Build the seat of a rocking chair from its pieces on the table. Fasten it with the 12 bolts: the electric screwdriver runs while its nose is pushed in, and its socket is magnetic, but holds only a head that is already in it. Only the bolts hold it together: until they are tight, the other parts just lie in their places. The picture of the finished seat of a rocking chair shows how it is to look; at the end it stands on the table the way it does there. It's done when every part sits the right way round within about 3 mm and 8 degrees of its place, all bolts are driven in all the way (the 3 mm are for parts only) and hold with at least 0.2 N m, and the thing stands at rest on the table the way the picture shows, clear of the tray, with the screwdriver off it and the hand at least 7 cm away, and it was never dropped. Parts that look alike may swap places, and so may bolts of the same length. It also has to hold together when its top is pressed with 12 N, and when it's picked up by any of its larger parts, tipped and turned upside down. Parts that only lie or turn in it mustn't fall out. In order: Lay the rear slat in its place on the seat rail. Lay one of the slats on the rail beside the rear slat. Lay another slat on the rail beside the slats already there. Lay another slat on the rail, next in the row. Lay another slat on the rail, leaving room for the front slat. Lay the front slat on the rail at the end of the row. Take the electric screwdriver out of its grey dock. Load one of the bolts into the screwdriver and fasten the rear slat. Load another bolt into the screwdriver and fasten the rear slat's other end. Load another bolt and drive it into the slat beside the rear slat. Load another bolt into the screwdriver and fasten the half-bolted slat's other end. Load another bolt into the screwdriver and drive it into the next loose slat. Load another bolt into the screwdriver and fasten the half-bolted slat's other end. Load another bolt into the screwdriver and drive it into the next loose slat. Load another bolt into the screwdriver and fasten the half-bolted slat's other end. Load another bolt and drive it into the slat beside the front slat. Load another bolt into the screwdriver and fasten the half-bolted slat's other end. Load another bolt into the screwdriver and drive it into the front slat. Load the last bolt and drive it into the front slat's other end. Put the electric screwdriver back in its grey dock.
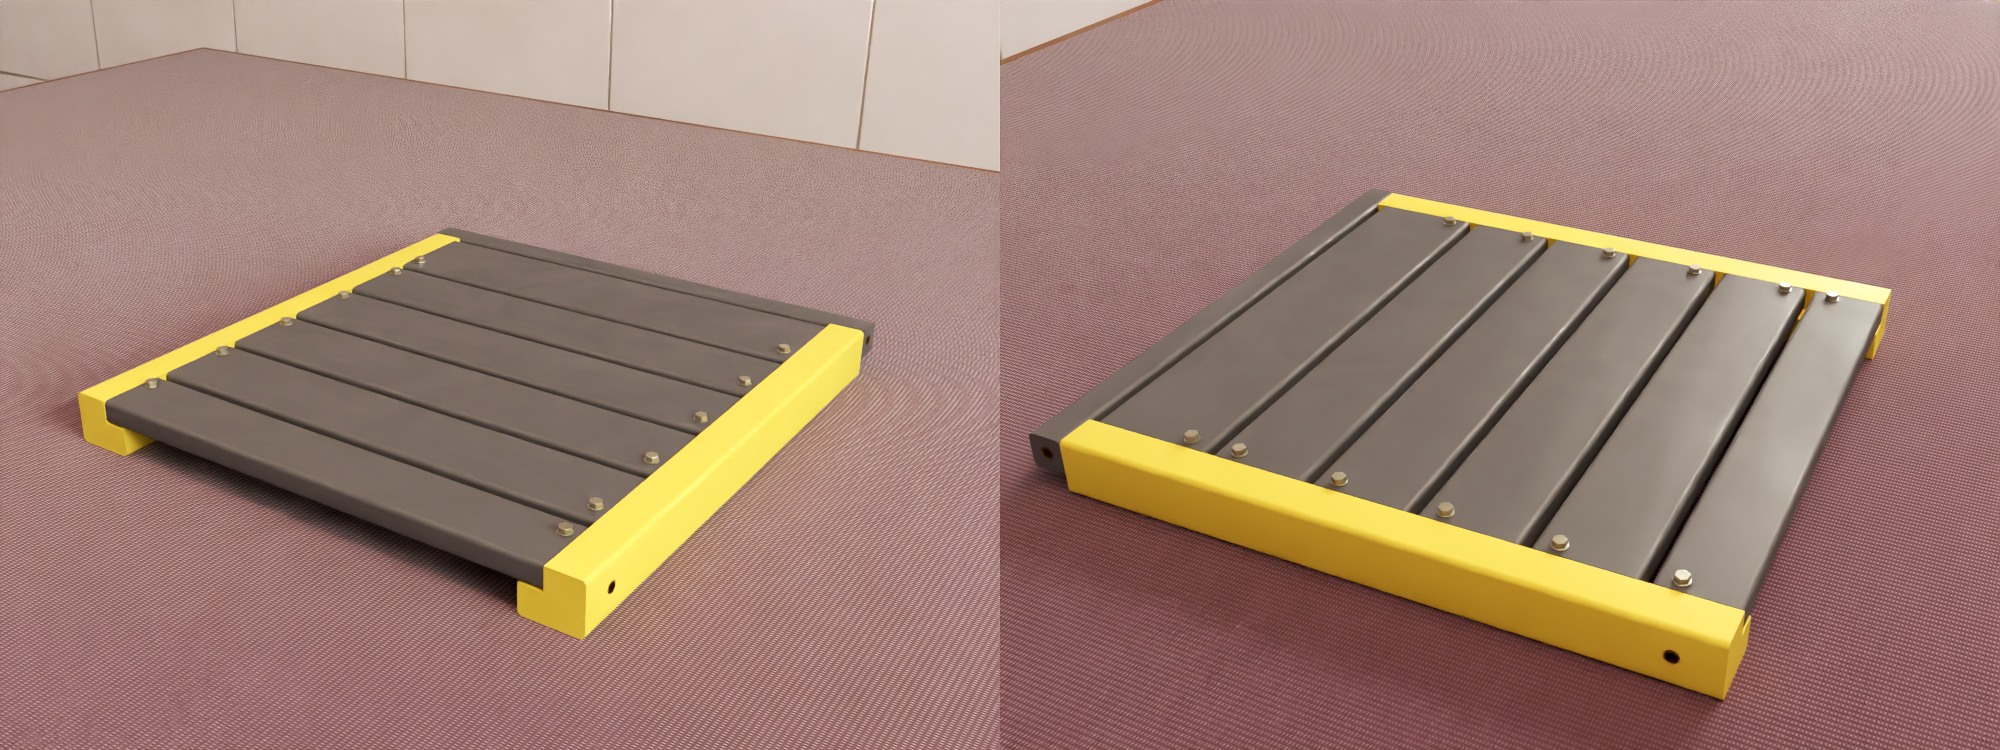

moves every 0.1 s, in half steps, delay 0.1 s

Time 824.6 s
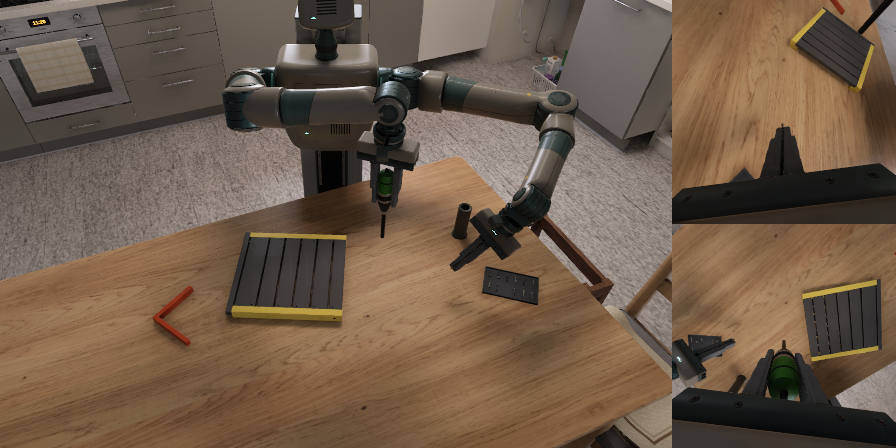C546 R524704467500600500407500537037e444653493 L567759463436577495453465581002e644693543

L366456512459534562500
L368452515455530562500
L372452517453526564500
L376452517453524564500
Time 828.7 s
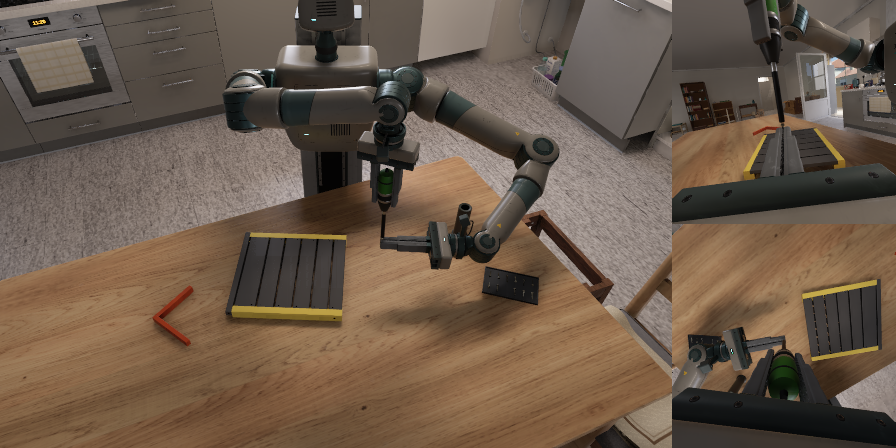C546 R524704467500600500407500537037e444653493 L523740467400496503503500600002e636720533

hold
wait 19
L498496502
L498494504
L498490504
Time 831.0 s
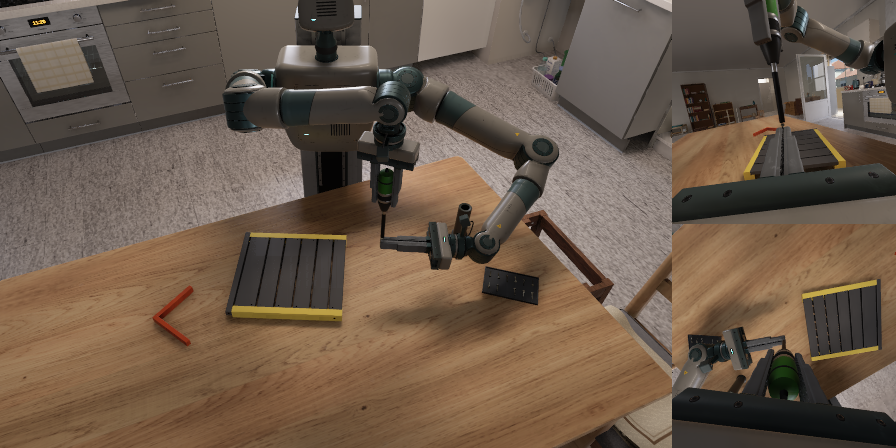C546 R524704467500600500407500537037e444653493 L523740467400495503503500600002e636720533

L500488502
L500488502
L500486502
L498484502
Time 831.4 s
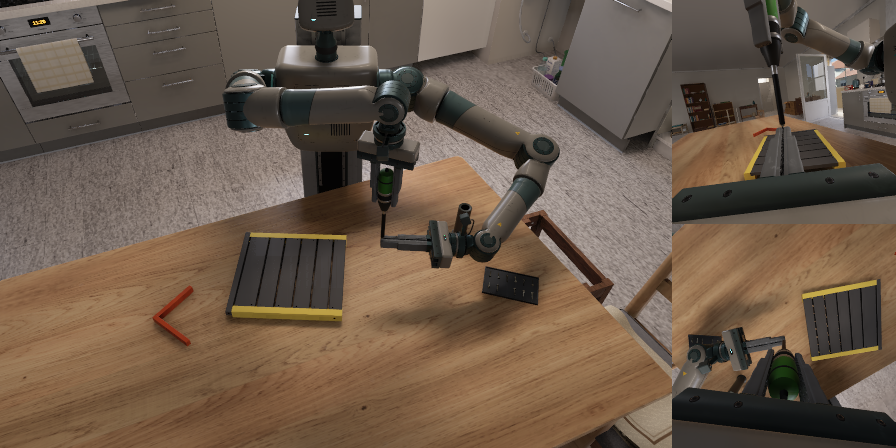C546 R524704467500600500407500537037e444653493 L523739467400496503503500600002e636720533

L498482502
L498484502
L498486502
hold
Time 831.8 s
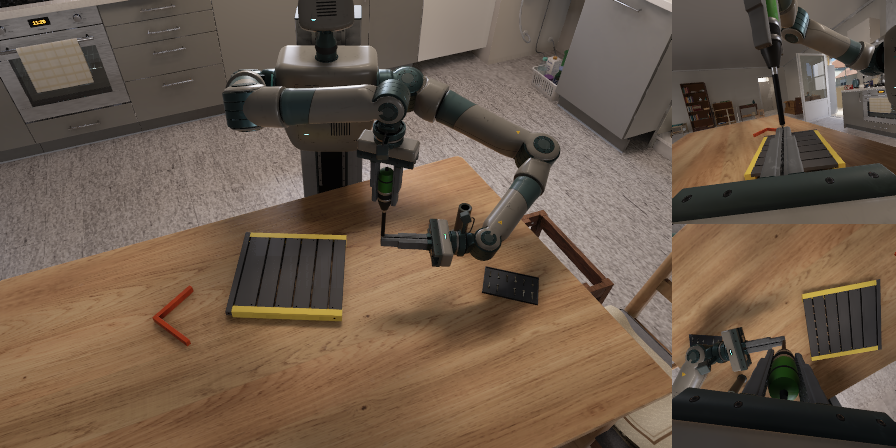C546 R524703467501600500407501536037e444653493 L523738467400496503503500600001e636719534

L498490504
L496490504
L496494502
L496500502
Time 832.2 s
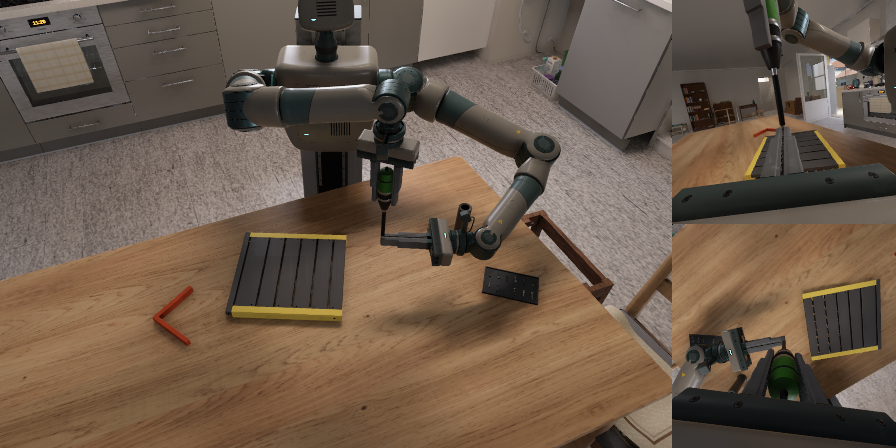C546 R524703467500600500407500537037e444653493 L523737467400496503503500600001e636719534

L496504502
L498504502
hold
hold
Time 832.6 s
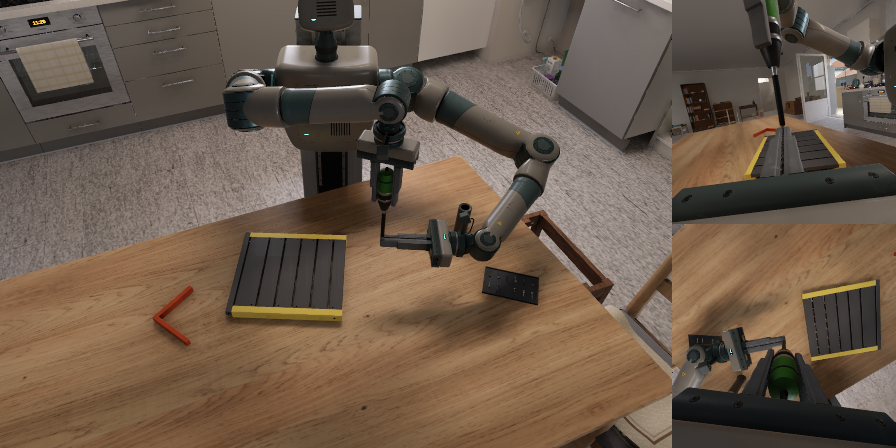C546 R524703467500600500407500537037e444653493 L523738467400496503503500600002e636720533

hold
hold
hold
hold
hold
hold
L498496504
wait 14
L498494502
L498492502
L500490502
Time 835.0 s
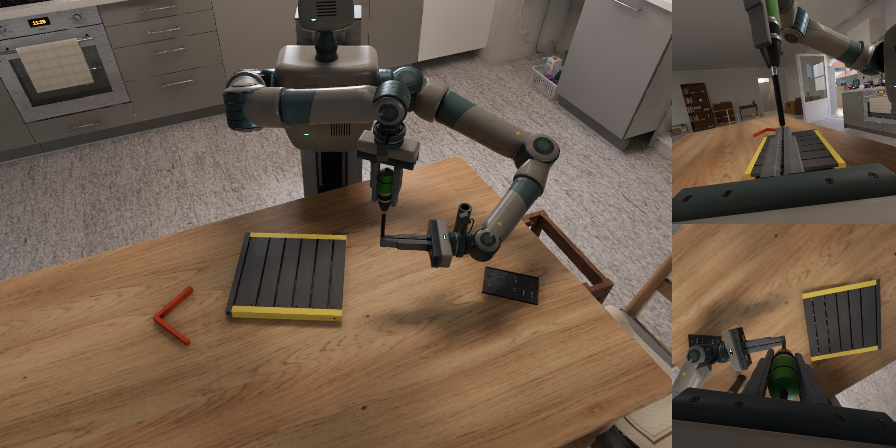C546 R524704467500600500407500537037e444653493 L523739467400496503503500600002e636720533

L498488502
L498486504
L498486504
L498486504
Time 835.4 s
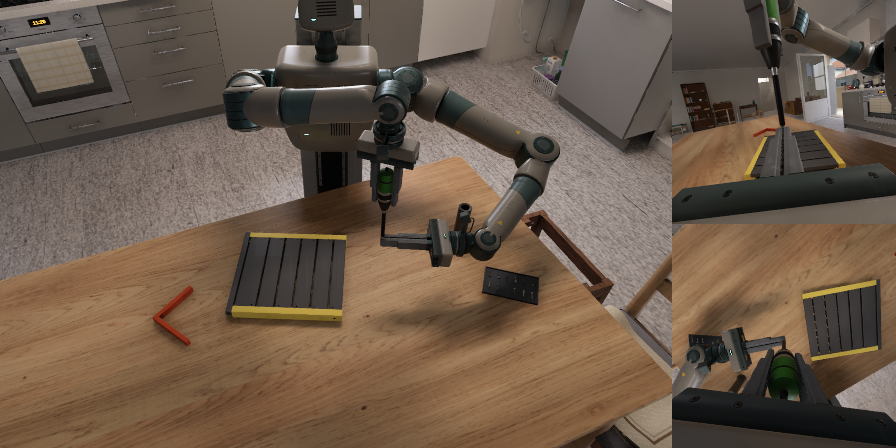C546 R524703467500600500407500537037e444653493 L523738467400496503503500600002e636719534

Le498494496
hold
L498492502
L498496502
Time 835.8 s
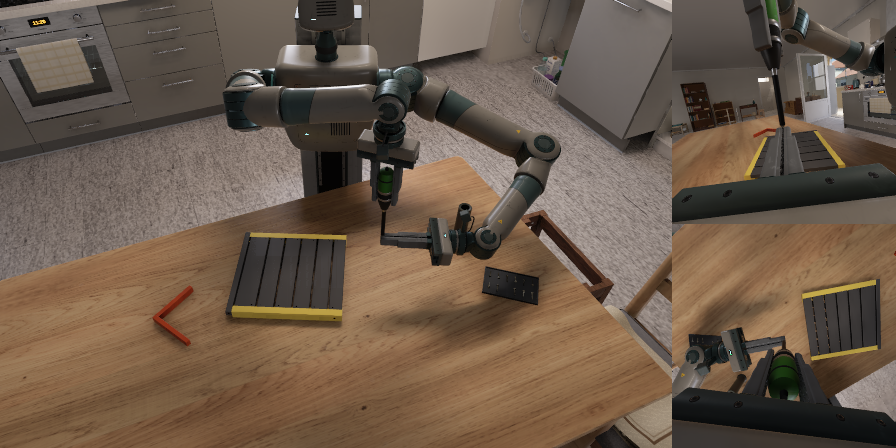C546 R524703467500600500407500537037e444653493 L523737467400496502502500600002e636718534

L498500502
L498502502
L500502502
hold
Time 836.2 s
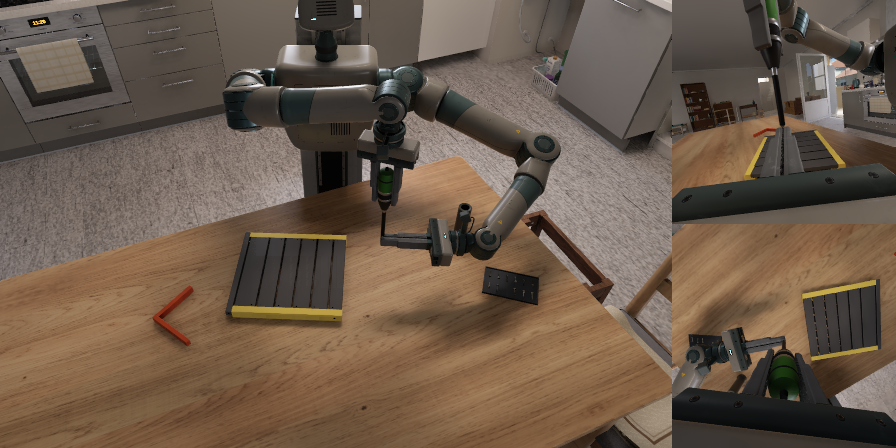C546 R524703467500600500407500537037e444653493 L523738467400496503503500600002e636719533

hold
L498496502
hold
L498496502
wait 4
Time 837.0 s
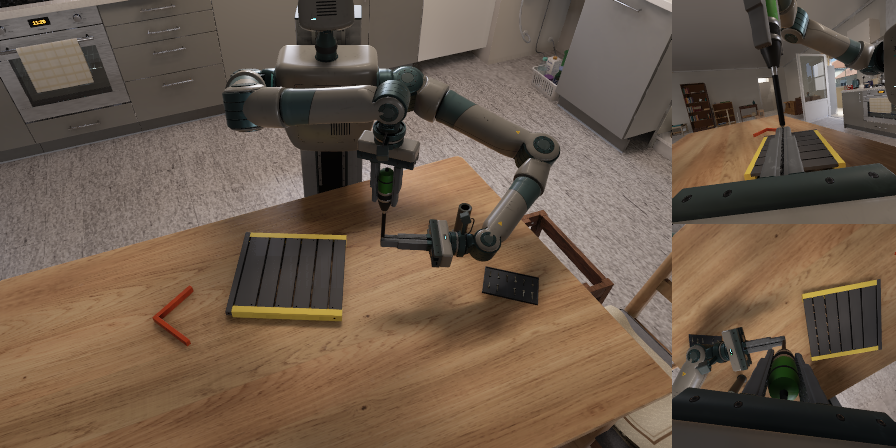C546 R524704467501600500407500537037e444653493 L523738467400496503503500600002e636719533

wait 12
L500500502502500498500
L502508502504500496500
L502508502
hold
hold
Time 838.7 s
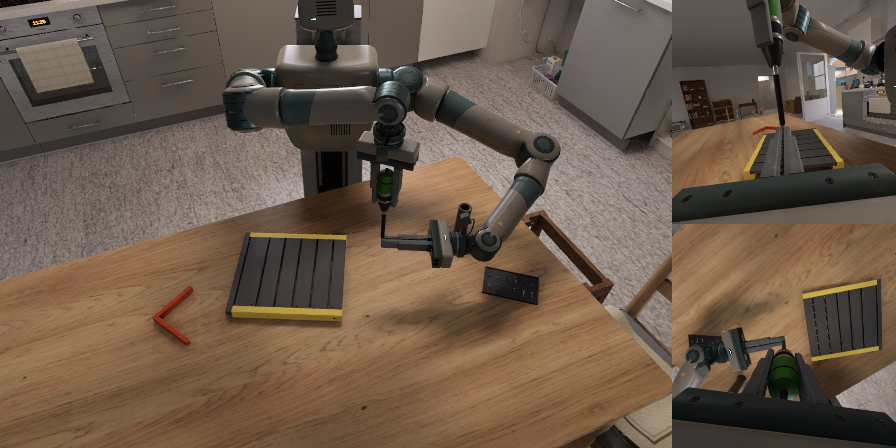C546 R524704467500600500407500537037e444653493 L523740467400497503503498600002e636719533

hold
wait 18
L496498504
L492500503
hold
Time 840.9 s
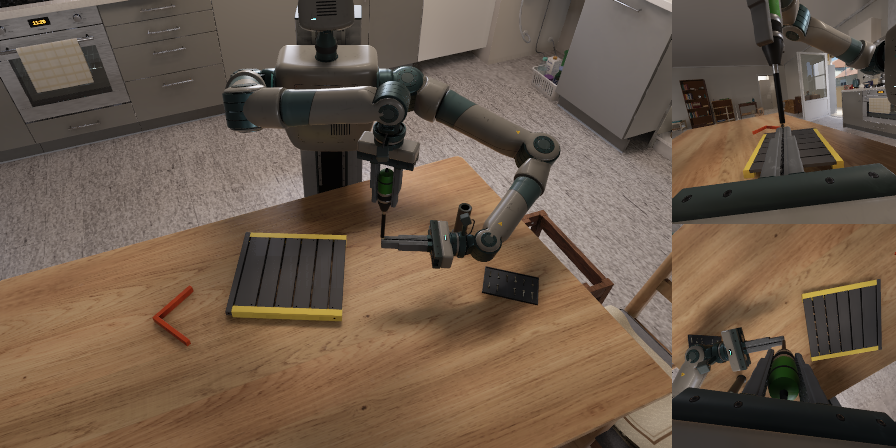C546 R524704467500600500407500537037e444653493 L523740467400497503503498600002e636719533

L494498501
L496494502
L498490504
L498488504
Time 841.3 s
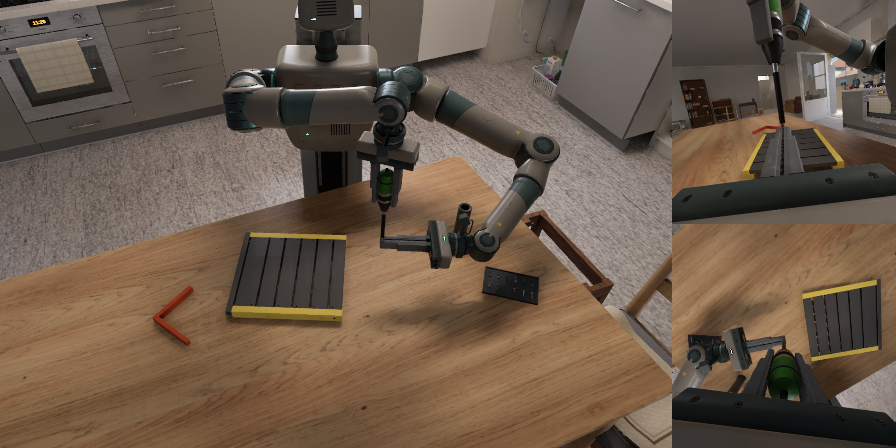C546 R524704467500600500407500537037e444653493 L522740467400497503503498600002e636719533

L498486504
L498484504
L498482504
L498482504
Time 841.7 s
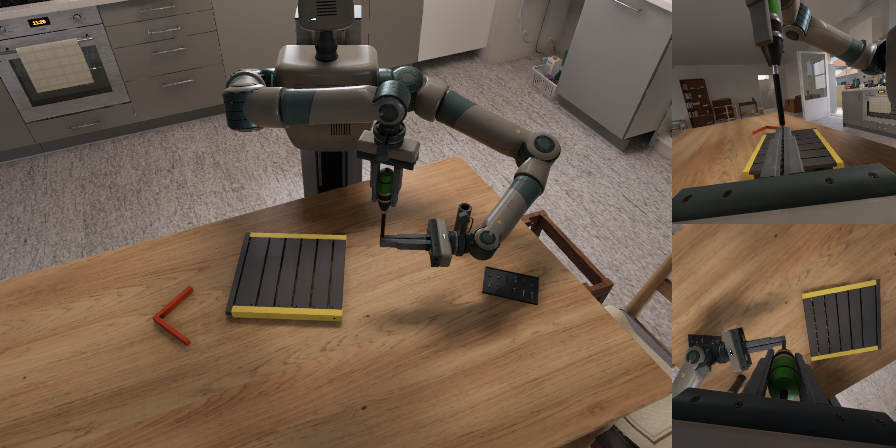C546 R524703467500600500407500537037e444653493 L522738467400498502502498600002e636718533

L498484502
L498486502
L500488500
hold
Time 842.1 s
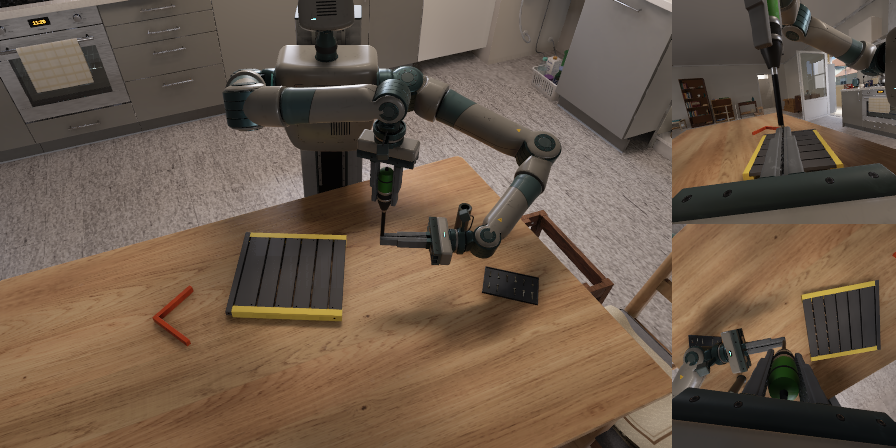C546 R523703467500600500407500537036e444653493 L522737467400498503503498600002e637717534

hold
L498498504
L498504504
L498506502
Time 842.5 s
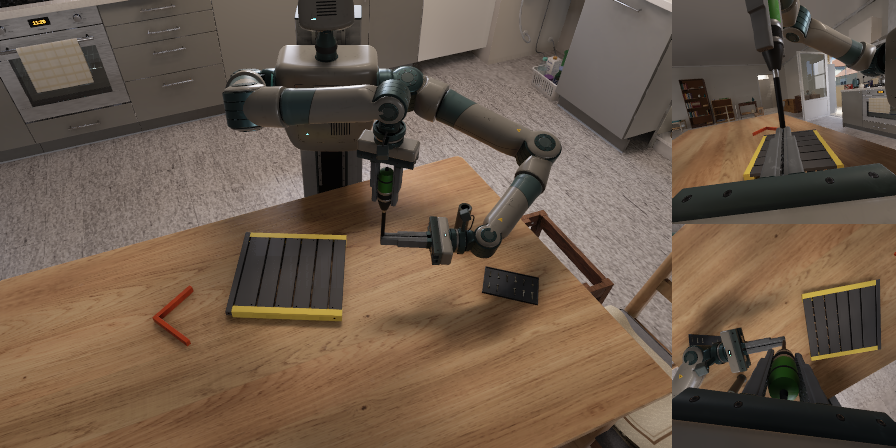C546 R524703467500600500407500536037e444653493 L523737467400498503503498600001e637718534

L498506502
hold
hold
hold
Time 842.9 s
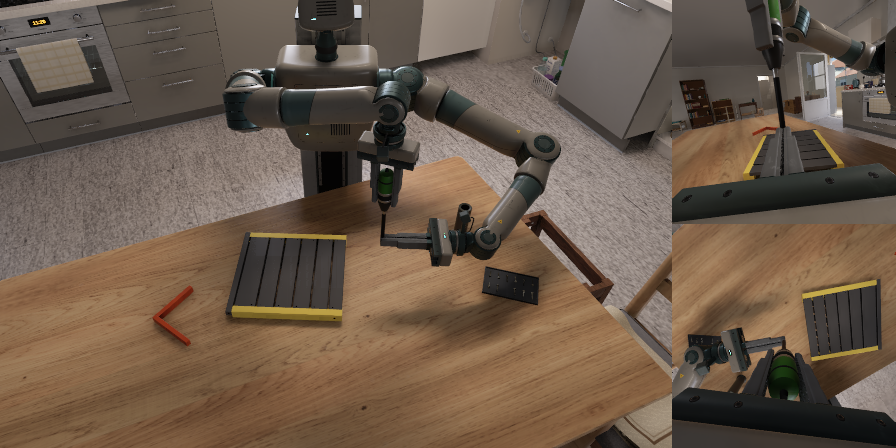C546 R524704467500600500407500536037e444653493 L522738467400497503503498600002e636718533

hold
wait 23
L498498502500500500514
L498500502500500498508
hold
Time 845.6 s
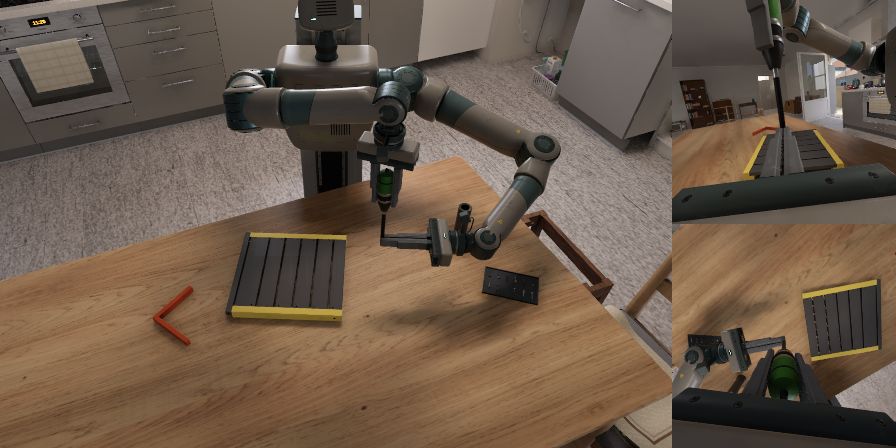C546 R524704467500600500407500537037e444653493 L522738467400497503503498600016e636718533

L512500503
L534502503502500496500
R484500498 L562512502510496485500
R463506492 L589524499523490470500e532448541
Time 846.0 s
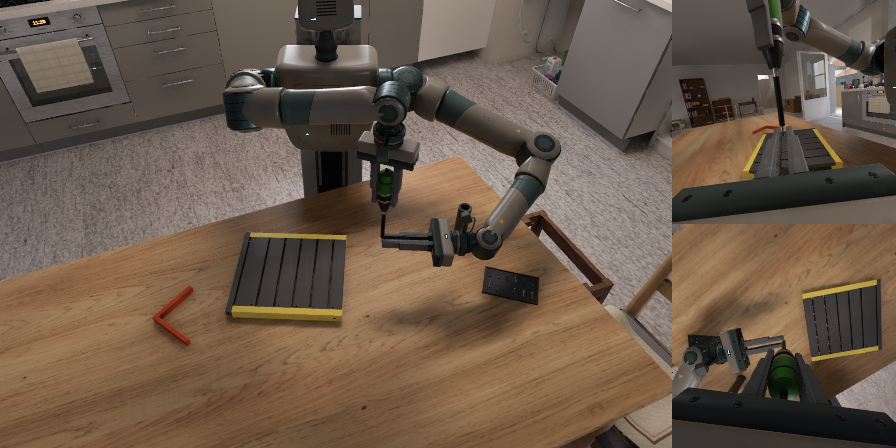C546 R523704467500600500407500537037e443653493 L526739467400499502502497600009e638717536

R429514483 L602534500533486455500
R400522476 L606538501540484448500
R380528472 L606540503542482444500
R373530469 L608544505544480442500
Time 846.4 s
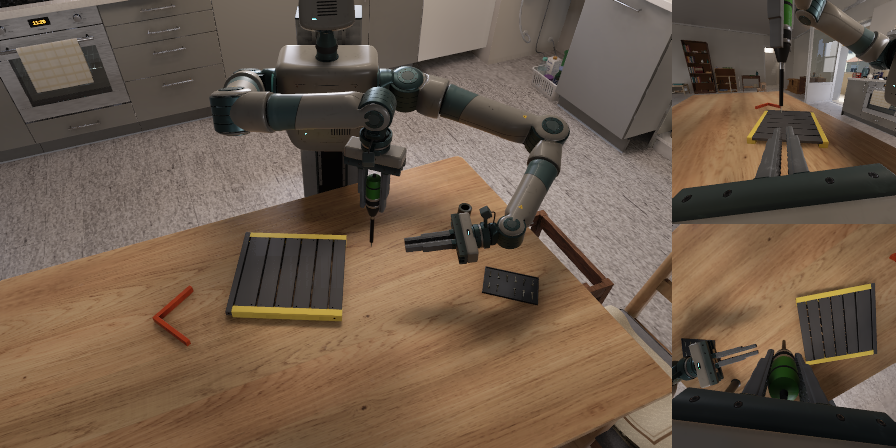C546 R511707463501600500407501536037e429656490 L543745467403524497491478597009e644705545

R373528469 L612544503542478440500
R373528467 L618542502540476440500
R375528465 L619540500538472440500e505460513
R375532465 L619540500536470441500
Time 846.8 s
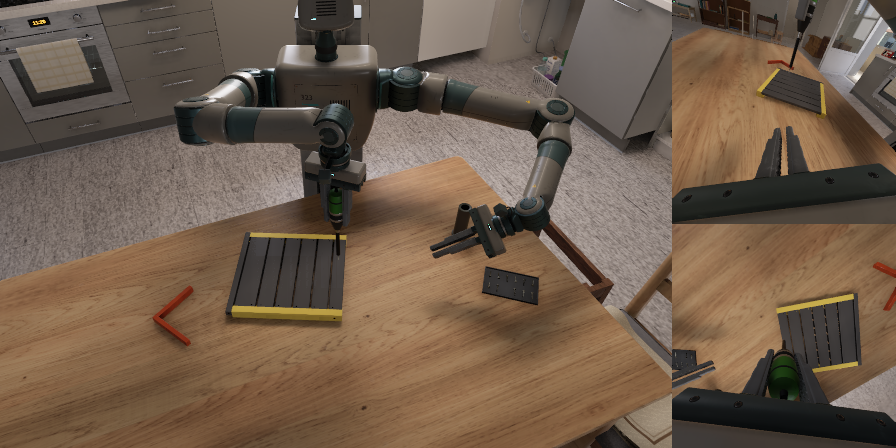C546 R490713457501600500407501536037e409661489 L563753467418557495468462587009e647698550

R375532467 L617540500534466441500
R371534467 L620540502530462441500
R371532465 L622538503526460442500
R373530463 L622534506524458442500
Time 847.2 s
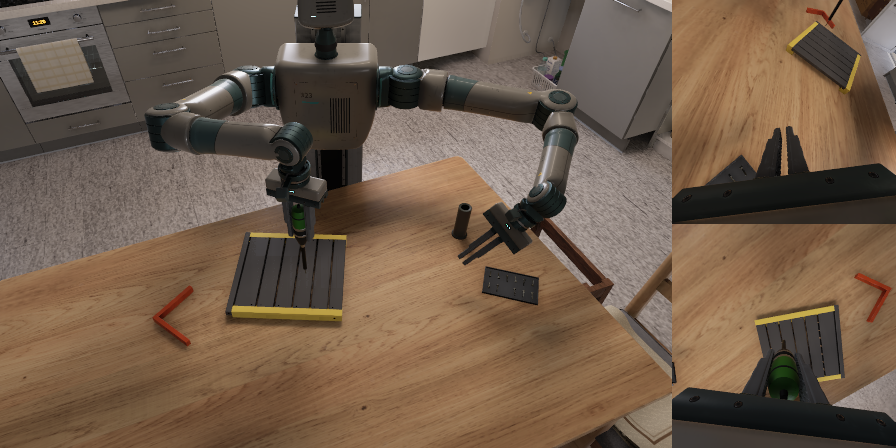C546 R468720450501600500407501536037e391667492 L584760467443582494438462569009e647694552

R375530461 L620532508522456442500
R373532461e431528527 L618530508520454442500e495482487
R387540466 L614534508518456442500
R410550477 L610542505516458443500
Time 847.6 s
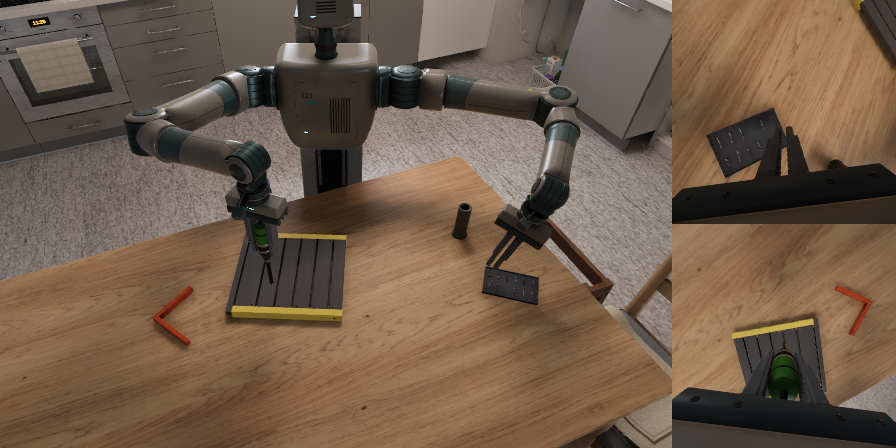C546 R446726443501600500407500537037e378672496 L606766468475597495413480544009e647692552

R443548488 L588548503513468455500
R470542497 L554554502507482473500
R488524503 L524544500503492486500
R496510504
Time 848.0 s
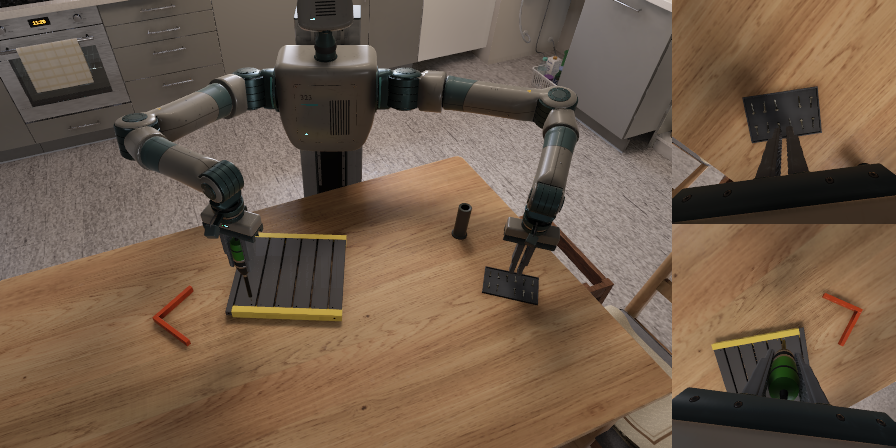C546 R437734441500600500407500536037e373677498 L620775468499600500404499527009e646692548

hold
hold
hold
R500496502 L498498502
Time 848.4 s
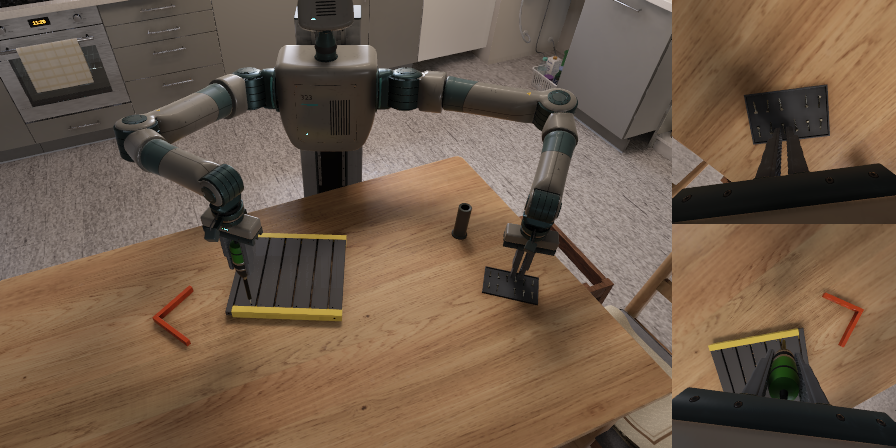C546 R436735441500600500407500537037e373677498 L620777468500600500404500527009e646693548

hold
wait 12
R498500504
R500504504
R500508504
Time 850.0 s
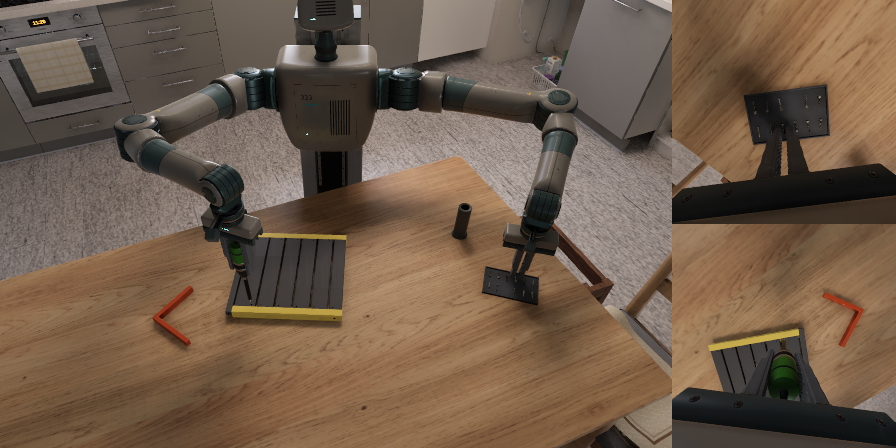C546 R437736441500600500407500537037e373678498 L620777468500600500404500527009e646693548

R500506504
R498506504
R498506504
R498506504
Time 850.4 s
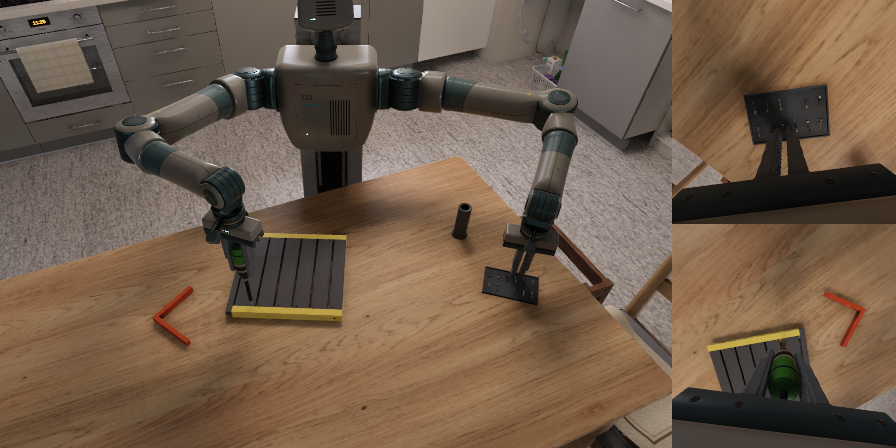C546 R437738441500600500407500537037e373679498 L620777468500600500404500527009e646693548

R498506502
R500506502
R500506502
R500504502
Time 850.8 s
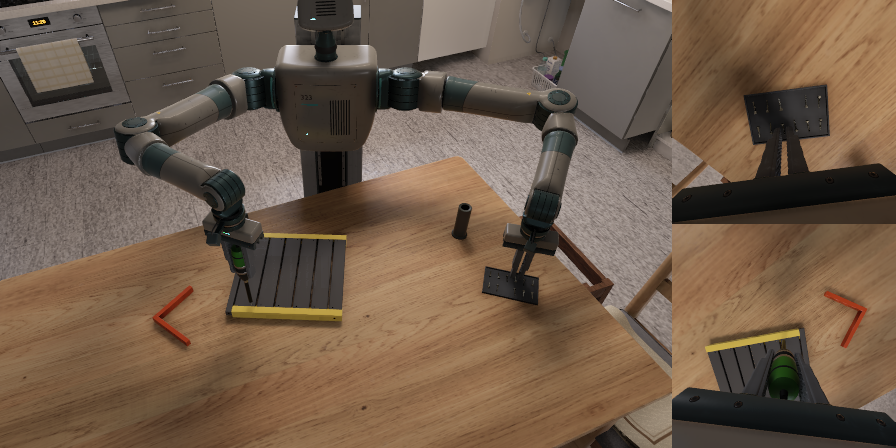C546 R437740441500600500407500537037e373679498 L620777468500600500404500527009e646693548

R498504502
R498504502
R498506504
R498506504
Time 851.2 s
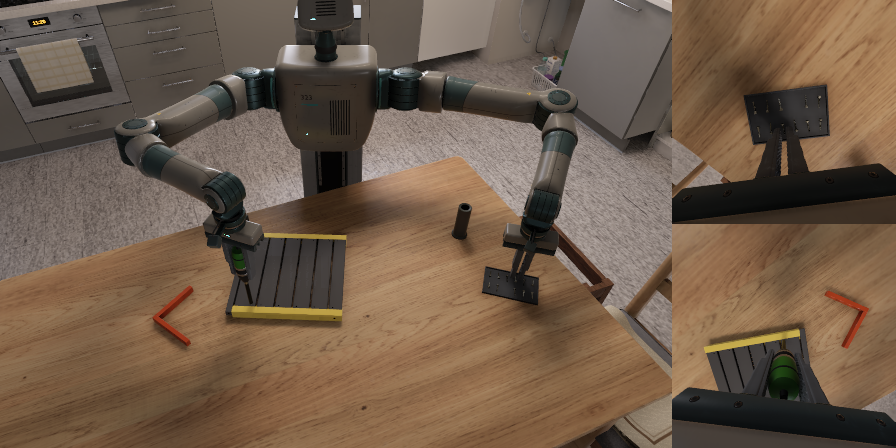C546 R437741441500600500407500537037e373680498 L620777468500600500404500527009e646693548

R498506502
R498508502
hold
hold
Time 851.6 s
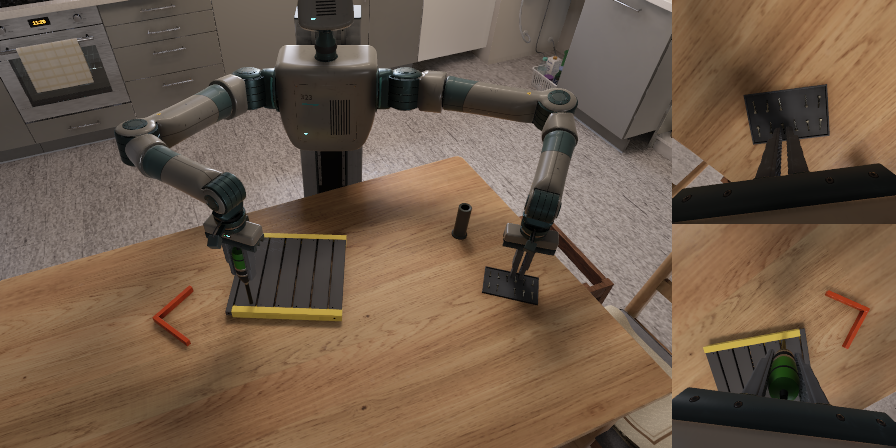C546 R437741441500600500407500537037e373681497 L620777468500600500404500527009e646693548

hold
hold
hold
hold
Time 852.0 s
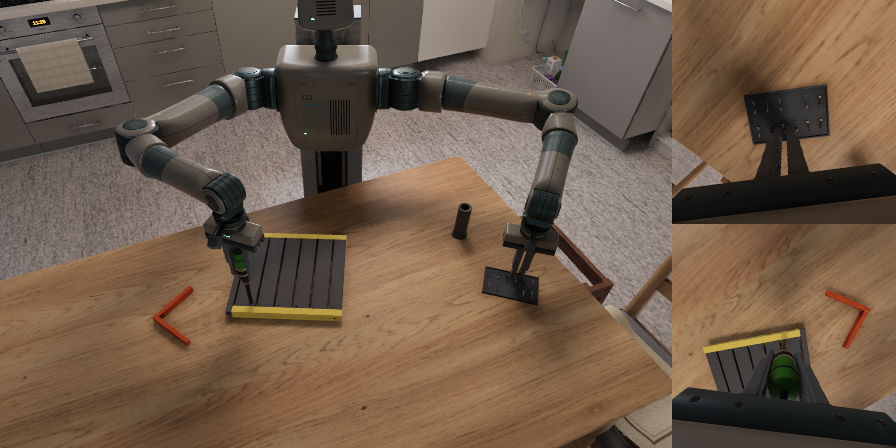C546 R437742441500600500407500537037e373681497 L620777468500600500404500527009e646693548

Re505558490
R498506502
R498510502
R500506502
